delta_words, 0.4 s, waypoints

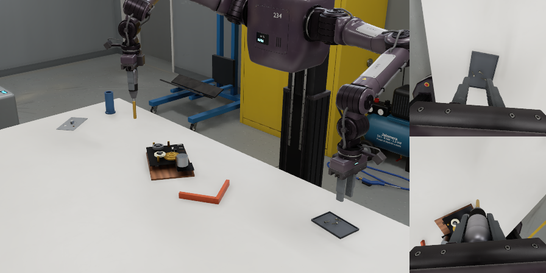R -265 584 1812, 0 100 1, 17 -1 99, 35. L 388 738 1276, 0 100 0, -77 0 -63, 31. Base. Camera 842, 0 40 92, 100 1 0

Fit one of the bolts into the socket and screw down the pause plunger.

R left 6 down 2 away 4 tipaway 0 close 35 L left 5 up 3 away 4 tipaway 0 B500498499
